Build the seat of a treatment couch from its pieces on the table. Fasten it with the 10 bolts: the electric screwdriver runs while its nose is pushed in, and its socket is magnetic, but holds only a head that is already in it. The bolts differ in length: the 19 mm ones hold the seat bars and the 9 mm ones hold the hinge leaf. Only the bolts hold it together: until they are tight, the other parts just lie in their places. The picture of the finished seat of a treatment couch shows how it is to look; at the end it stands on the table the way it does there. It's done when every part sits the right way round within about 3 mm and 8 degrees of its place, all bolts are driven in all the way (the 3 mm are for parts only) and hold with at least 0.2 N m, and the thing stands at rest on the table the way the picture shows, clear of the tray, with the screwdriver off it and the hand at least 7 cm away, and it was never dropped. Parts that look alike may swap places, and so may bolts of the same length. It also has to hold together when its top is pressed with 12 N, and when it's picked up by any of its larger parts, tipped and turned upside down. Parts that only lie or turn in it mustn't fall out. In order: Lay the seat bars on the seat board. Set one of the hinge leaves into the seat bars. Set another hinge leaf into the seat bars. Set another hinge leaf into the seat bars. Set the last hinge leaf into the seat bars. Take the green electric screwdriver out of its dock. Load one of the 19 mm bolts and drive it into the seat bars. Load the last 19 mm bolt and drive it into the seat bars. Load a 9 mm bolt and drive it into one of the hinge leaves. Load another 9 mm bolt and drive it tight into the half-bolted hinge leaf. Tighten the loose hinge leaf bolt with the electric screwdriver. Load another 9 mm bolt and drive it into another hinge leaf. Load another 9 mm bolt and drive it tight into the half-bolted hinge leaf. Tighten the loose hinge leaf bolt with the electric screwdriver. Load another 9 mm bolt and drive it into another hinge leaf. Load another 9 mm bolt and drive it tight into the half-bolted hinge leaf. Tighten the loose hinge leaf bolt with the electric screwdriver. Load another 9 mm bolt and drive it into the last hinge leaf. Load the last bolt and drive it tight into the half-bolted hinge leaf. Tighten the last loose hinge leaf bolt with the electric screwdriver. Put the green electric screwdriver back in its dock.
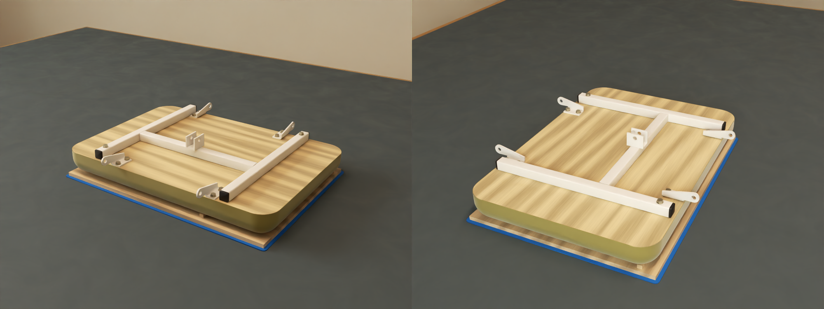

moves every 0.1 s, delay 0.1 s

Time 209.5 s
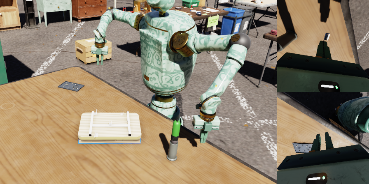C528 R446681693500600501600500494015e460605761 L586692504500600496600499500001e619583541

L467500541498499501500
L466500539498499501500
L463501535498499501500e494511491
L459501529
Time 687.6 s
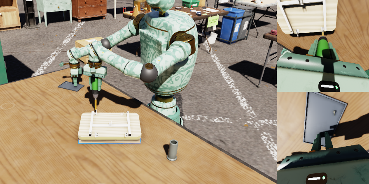C528 R407708662500600500483500599014e453652719 L455665568499600500403499523033e521625540

R494500500
R495500500500500500500
R497500499
R498499499
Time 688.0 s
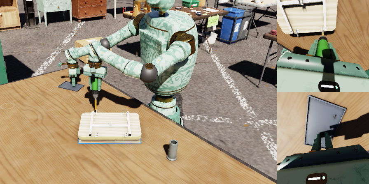C528 R405708662500600500484500599014e452652717 L455665568499600500403499523033e521625540

R499497500
R502494503500500497500
R504492506501500495500
R505493508501500493500
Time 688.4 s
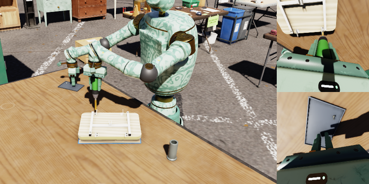C528 R405706663503600501484500599014e452651717 L455665568499600500403499523033e521625540

R505496508501500493500
R503498505
hold
R501499501
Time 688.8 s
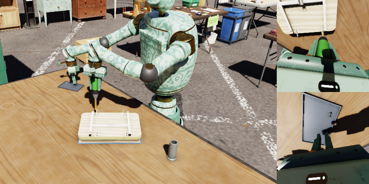C528 R406705665510599502484500599014e451649717 L455665568499600500403499523033e521625540

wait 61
R501500500500500500495
R503501501500501499500
R504503501
R504504501500501500500
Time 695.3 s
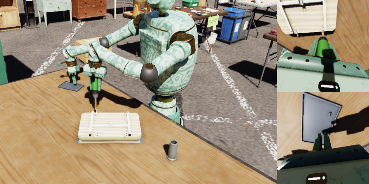C528 R407705665511599502485500599008e451649717 L455665568499600500403499523033e521625540

R503505500500501500500
R502505500
R501504500
R500503501
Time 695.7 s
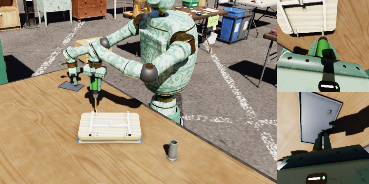C528 R408707665511599502486500599008e451650717 L455665568499600500403499523033e521625540

hold
R501501501
hold
R501501500
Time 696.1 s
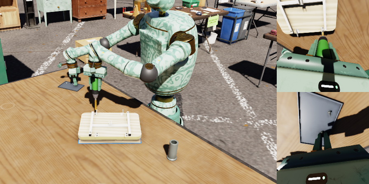C528 R408709665511599502486500599008e452651717 L455665568499600500403499523033e521625540

hold
R500501500
hold
R500500500
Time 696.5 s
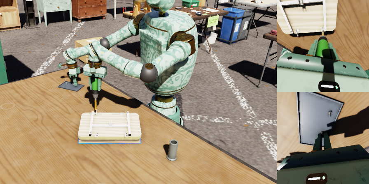C528 R408709665511599502486500599008e452651717 L455665568499600500403499523033e521625540

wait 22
R501499500500500500497
hold
hold
hold
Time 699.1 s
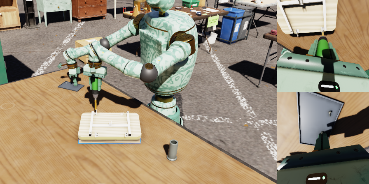C528 R408709665511599502486500599002e452651717 L455665568499600500403499523033e521625540

hold
R500500501500500500496
hold
hold
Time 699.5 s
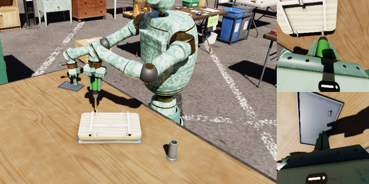C528 R408709665511599502486500599002e452651717 L455665568499600500403499523033e521625540

R501499500500500500509
hold
hold
hold
hold
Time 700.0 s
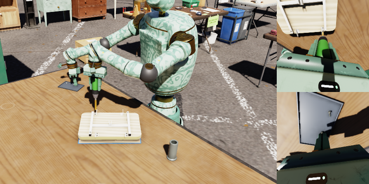C528 R408709665511599502486500599002e452651717 L455665568499600500403499523033e521625540

R500500500
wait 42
R501496500500500500490 L501497504501500500500
R501487500 L501495512503501499500
R503476497496495502500 L501492523506502499500
R510467490489486504500 L501488534509503498500
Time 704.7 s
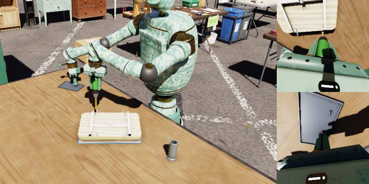C528 R408707665511599502486500599002e451650717 L455665570500600502403499524033e520624541

R518463483482478507500 L501485542512504498500
R525464477478472511500 L501483546513504497500
R532471474477470514500 L501483548514504497500
R538482473478470516500 L502484547514504498500
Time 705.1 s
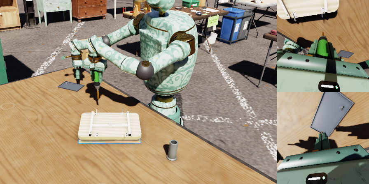C528 R414693659503598482458518589002e454650728 L455660586504598517404499528033e516623544

R541492472479472518500e532526519 L502487542512504499500
R543496470479473520500 L502495535510503499500
R543497470480475522500 L502502526507501499500
R543496470482477523500 L502508515
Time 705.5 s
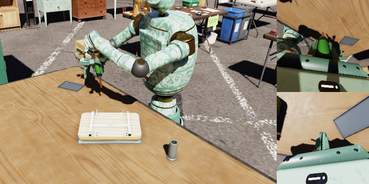C528 R431688647493587452421524557002e466659736 L456655604507594534406496533033e511624550

R541498469484480523500e540526502 L502508506e500511505
R538502467487485518500 L501504502
R532507467492491512500e529524484
R524509470496496506500e514516481 L500499500
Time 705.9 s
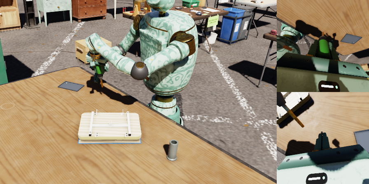C528 R448687634485571431404507527002e481669737 L456658608508593536406495533033e511628552

R517509475e502508484
R511507482
R508505489
hold
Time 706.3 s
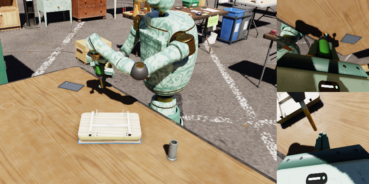C528 R456691623484567428403502524002e485674730 L456658608508593536406495533033e511628552

R502500499
hold
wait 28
L500499500500501500500
L499499500500504501500
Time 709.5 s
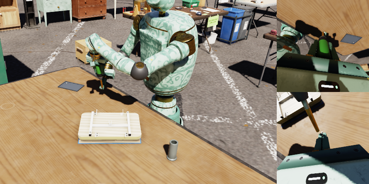C528 R457692622484567428403503524002e485675729 L456658608508593536406495533033e511628552

L497500501501505502500
L496500501501506503500
L497500501501506503500
L498500501500504502500
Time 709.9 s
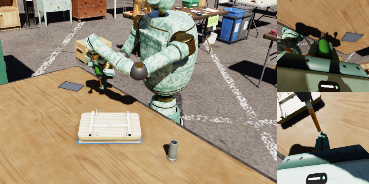C528 R457692622484567428403503524002e485675729 L455659608508593536409492540033e510628553

L499500502500503501500
L499500502
L500501501
hold
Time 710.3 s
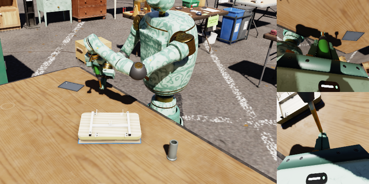C528 R457692622484567428403503524002e485675729 L454660609508593536411491544033e509629555

L501500500
L501500501
hold
hold
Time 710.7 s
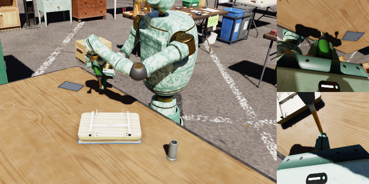C528 R457692622484567428403503524002e485675729 L454660609508593536410491544033e509630555

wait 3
L501500501
hold
L501500501500498499500
L501500500500496498500
L501500500500495498500
L500500500500496498500
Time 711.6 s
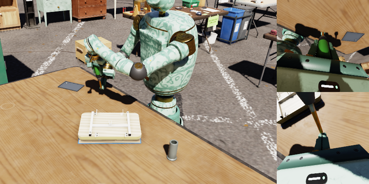C528 R457692622484567428403503524002e485675729 L454660609508593536409492541033e510629554

L500500501499496498500
L501500501499496499500
L501500501499495499500
L501500500500495498500
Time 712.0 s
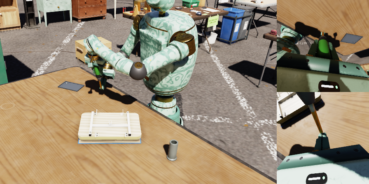C528 R457692622484568428403503524002e485675729 L454661609508593536407494535033e510629554

L500500501500496498500
L501500501500497499500
hold
L501500501500499500500
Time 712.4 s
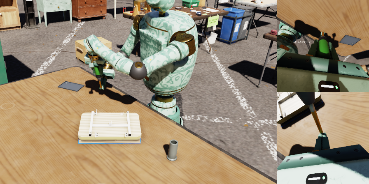C528 R456692622484568428403503524002e485675729 L454661609508593536404497529033e510628554

hold
hold
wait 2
L500499501
L499499501
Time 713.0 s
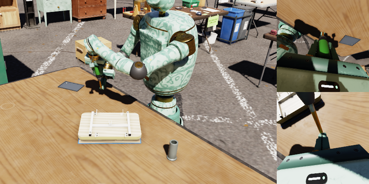C528 R457692622484568428403503524002e485675729 L454661609508593536404497529033e510628554

hold
L500499501
hold
L501499501
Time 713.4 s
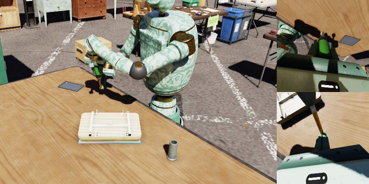C528 R456692622484567428403503524002e485675729 L454661610508593536404497529033e509628554

L501499500
L501499500500501501500
L501499500501504502500
L501499500501506502500
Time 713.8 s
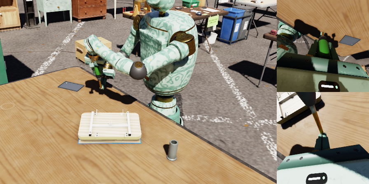C528 R457692622484567428403503524002e485675729 L454661610508593536404497529033e509628554

L501499500501506502500
L501499500500506502500
L501499500500506502500
L501499500500506502500
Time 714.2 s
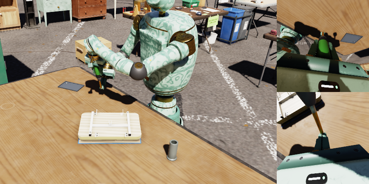C528 R457692622484567428403503524002e485675729 L454661610508593536407493537033e510629554

R500499501 L501499500501506503500
L501499500501505502500
hold
hold
